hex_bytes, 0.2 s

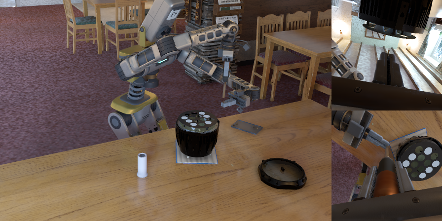R 297 617 1698, 0 100 0, -15 0 -99, 31. L 306 785 1702, -81 6 -58, 59 0 -81, 3. Base. Camera 991, 1 44 90, 100 -2 0

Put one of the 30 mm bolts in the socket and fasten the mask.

8108098B7800800800FFF800800800800800800F36800800800
